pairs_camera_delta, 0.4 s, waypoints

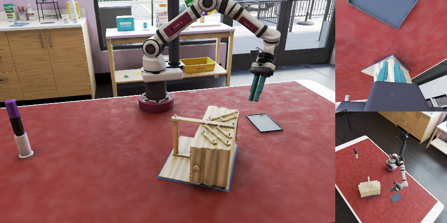R 330 -51 1048, -29 95 -4, 58 14 -80, 13. Camera 570, -2 -89 -45

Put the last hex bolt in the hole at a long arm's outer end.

position x=+52 y=+0 z=+84 rotation rx=+18.4 ry=+15.9 rz=-9.3
